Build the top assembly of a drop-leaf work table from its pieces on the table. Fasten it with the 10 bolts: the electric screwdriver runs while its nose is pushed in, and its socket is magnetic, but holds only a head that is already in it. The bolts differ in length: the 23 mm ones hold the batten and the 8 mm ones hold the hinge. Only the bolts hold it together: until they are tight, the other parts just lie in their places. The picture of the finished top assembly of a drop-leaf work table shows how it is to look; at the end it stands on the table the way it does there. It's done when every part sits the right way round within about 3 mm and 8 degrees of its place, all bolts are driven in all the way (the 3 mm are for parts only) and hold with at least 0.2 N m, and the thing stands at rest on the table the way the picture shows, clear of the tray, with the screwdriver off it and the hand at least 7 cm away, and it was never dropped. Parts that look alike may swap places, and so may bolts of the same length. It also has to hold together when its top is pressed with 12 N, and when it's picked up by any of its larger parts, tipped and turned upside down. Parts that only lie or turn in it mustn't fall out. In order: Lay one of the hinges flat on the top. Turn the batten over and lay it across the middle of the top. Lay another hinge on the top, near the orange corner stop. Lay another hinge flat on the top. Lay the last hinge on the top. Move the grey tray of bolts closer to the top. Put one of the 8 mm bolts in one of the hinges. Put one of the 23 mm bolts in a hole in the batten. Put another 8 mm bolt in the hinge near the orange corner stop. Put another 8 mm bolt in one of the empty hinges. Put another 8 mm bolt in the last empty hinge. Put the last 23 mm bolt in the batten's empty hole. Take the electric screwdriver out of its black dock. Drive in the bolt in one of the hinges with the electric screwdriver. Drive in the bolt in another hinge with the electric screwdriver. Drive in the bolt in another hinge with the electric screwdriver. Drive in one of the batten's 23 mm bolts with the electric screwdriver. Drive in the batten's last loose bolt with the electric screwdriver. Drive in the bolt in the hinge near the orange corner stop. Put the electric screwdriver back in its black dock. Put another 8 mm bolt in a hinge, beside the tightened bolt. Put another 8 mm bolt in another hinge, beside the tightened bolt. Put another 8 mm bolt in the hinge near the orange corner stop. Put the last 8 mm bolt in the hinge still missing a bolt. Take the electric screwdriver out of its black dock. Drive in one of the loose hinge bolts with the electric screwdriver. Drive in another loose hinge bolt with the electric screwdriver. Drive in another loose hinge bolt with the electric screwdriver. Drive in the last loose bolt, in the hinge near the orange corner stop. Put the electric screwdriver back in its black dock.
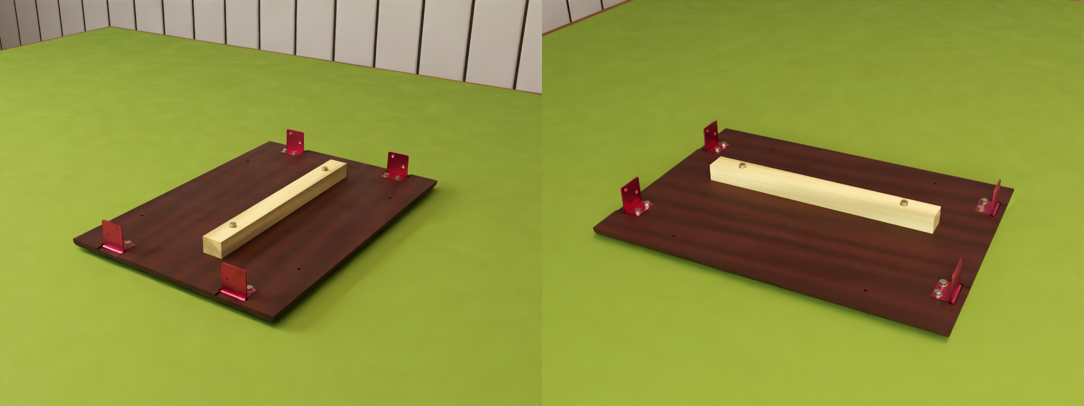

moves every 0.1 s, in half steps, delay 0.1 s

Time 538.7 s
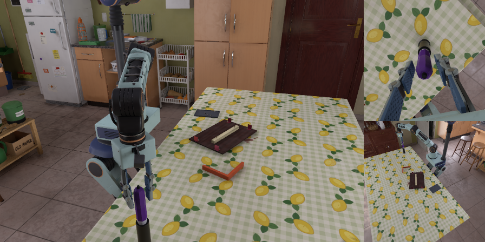C526 R469637401500600500417500444046e463560489

R501548499
R499534499
R500522500
hold
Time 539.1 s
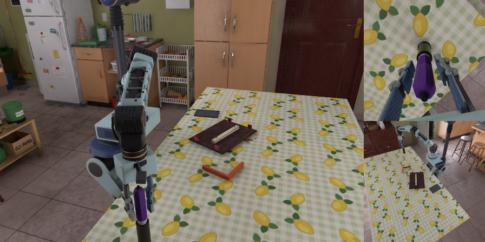C526 R469647401500600500417499444046e465562488

R500502500
hold
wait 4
R499500501500500500460
R499500501500500500460
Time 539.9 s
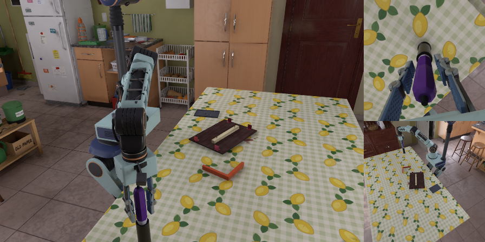C526 R469648401500600499417499444046e466563488

R500500500500500500460
hold
hold
hold
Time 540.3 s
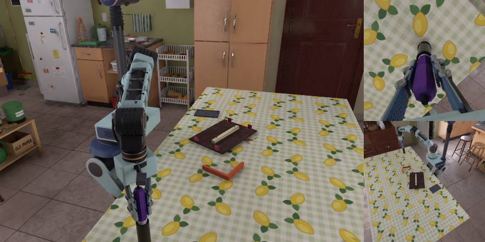C526 R469648401500600500417499444029e466562488

hold
hold
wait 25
Re514506499
Re526512502
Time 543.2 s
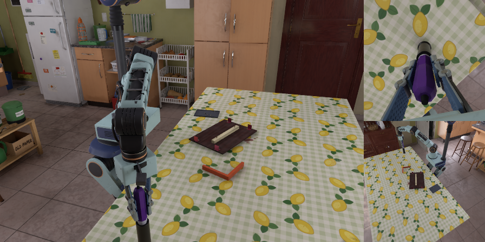C526 R469648401500600500417500444029e466563488

Re531516501
Re533518503
Re531520501
Re528520502
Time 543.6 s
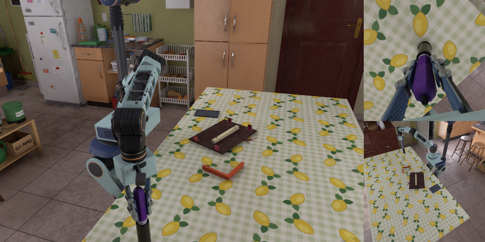C526 R469648401500600500417500444029e471566489

R501494499
R500486500
R500466500
R500444500
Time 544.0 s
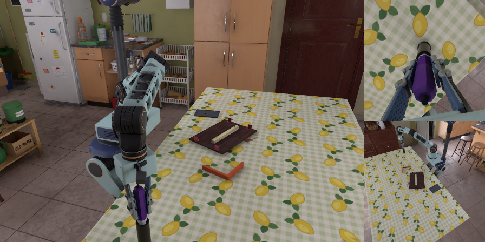C526 R469646401500600499417499444029e475568489

R500428500
R499422501
R499420501
R500422500
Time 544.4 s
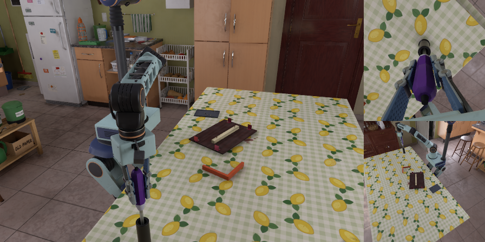C526 R469630401500600499417499444029e472565490

R501440501
R501462501
R505466510
R505462524501498499500
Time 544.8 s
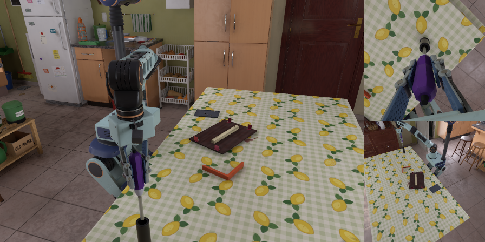C526 R469619401500600499417499444029e468563489

R514468550500496500500
R523484575500496500500e545434582
R530494595501494501500
R527496598503494500500
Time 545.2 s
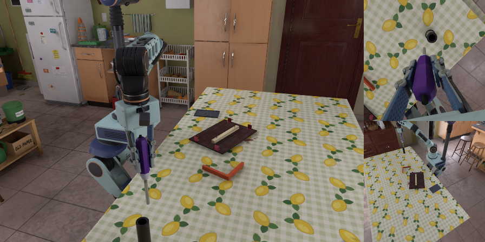C526 R472614411500600499418500443029e472554499

R526498599503492500500
R528500599503492500500
R528502599503492500500e494452589
R528502599503492500500
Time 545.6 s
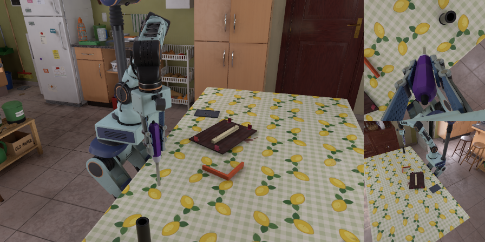C526 R480614436501600500422501438029e475539521

R528502599503490500500
R528502599503490500500
R528504599503490500500
R530506601503490497500
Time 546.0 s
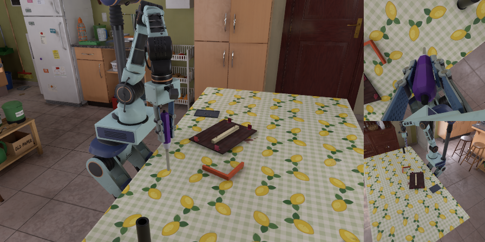C526 R486615457501600500427501432029e469530540

R528506599503490497500
R530506601504490498500
R530506598503490500500
R528508599501490499500
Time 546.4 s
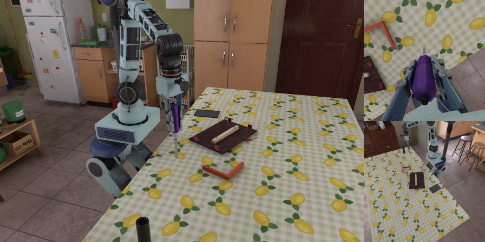C526 R492617476502600501431502427029e450523550

R527508601503488497500
R528508599503488497500
R530510598504490498500e450506489
R528512599504490498500
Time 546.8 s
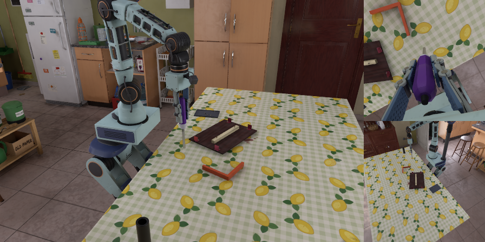C526 R498619498503600501438503422029e431523550

R530512598503490497500
R531514596501490499500
R530516598503492500500
R529520602503492500500
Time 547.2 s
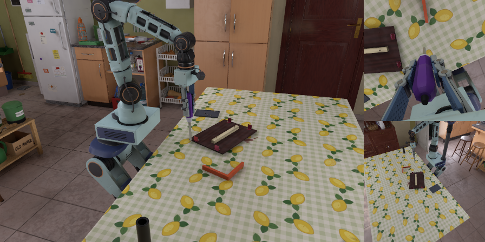C526 R506623522504600503445504417029e425524549

R527520601503492497500
R528522599503492497500
R528526596501492499500
R528532594501494499500
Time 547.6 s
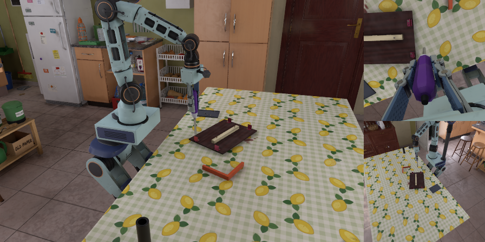C526 R512628544504600503450505414029e428523550

R522538574504496498500
R516542550504496498500
R511538526
R505526510
